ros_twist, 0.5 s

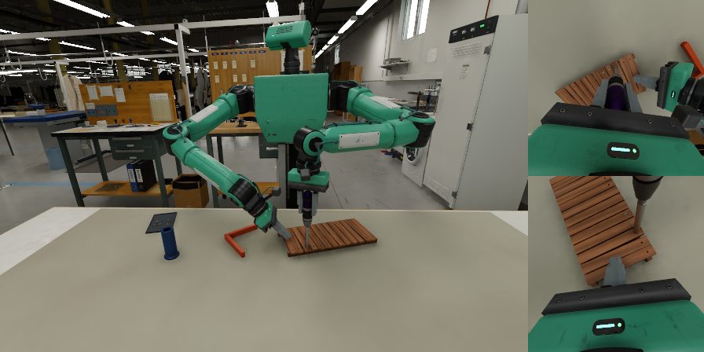R 572 30 37, -7 67 -74, 99 11 1, 0. L 614 99 156, 0 0 -100, -24 -97 0, 29. Base. Camera 1316 118 515, -92 -20 -33, -19 98 -4

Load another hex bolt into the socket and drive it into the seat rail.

right_twist: {linear: {x: 0.000, y: 0.000, z: 0.000}, angular: {x: 0.00, y: 0.00, z: 0.00}}
right_gripper: {position: 0.001}
left_twist: {linear: {x: 0.000, y: 0.000, z: -0.003}, angular: {x: 0.00, y: 0.00, z: 0.00}}
left_gripper: {position: 0.000}
cmd_vel: {linear: {x: 0.000, y: 0.000}, angular: {z: 0.000}}
